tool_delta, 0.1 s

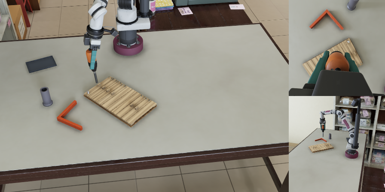R -233 888 1182, -20 98 -5, -24 0 97, 37. Camera 1130, 0 67 74, 100 1 0

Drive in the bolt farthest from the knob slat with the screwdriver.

R446486498497500507490
